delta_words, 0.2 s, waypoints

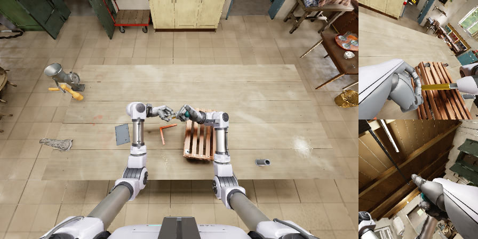R -9 481 175, -70 -26 -66, -47 -52 71, 0, tips 69 94 80, 21 32 67, 5 29 61, -10 28 58, -27 39 70. L -40 667 264, 76 42 -49, -32 -42 -85, 0, tips 15 -39 108, 21 -51 110, 5 -43 68, -12 -41 60, -27 -38 55. Base. Head 0 69. Camera 869, 0 93 36, 100 0 0

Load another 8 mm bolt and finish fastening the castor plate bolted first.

R left 4 up 3 away 4 tipnear 2 cw 5 tipleft 2 open 1t496501500i500502497m500504498r500503497l500501497 L right 0 tipaway 2 ccw 5 tipright 2t501497498i500502499m500500500r500500500l500500500
